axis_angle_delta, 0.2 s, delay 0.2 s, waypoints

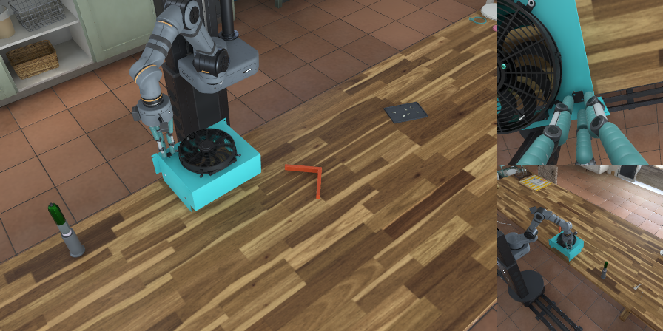R 381 -396 159, 7 0 -100, 50 -86 4, 19. Base. Camera 1433 -791 1205, -57 39 -72, 60 80 -4

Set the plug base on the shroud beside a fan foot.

position: 0.0 0.1 -0.2; gripper: 0.0
base: 0.0 -0.1 0.0
